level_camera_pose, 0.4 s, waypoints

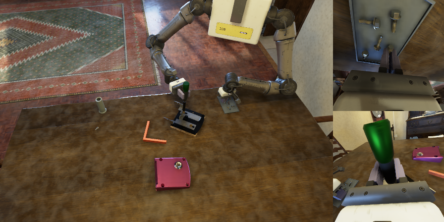R 94 908 863, 48 -1 -88, -88 -1 -48, 29. L 353 1078 974, -8 100 5, -94 -6 -32, 5. Base. Camera 1095, -1 77 63, 100 1 0
R523727466548499412412499452029 L588769494492600505406494468005 B500500500

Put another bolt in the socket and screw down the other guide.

R523728466548498412412499452018 L588769493492600505406494468000
